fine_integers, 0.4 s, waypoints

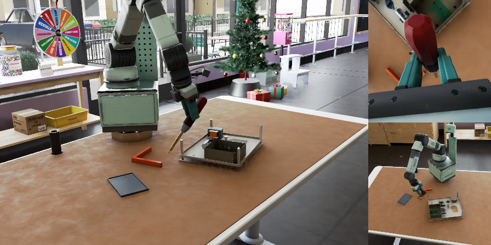R 405 258 213, -27 25 -93, 88 45 -13, 31. Camera 1654 178 572, -95 4 -30, 5 100 -2
40461,25767,21286,-14726,-23503,-1027,3084

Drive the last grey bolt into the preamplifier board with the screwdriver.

38773,35745,24961,-12009,-20353,-4872,0
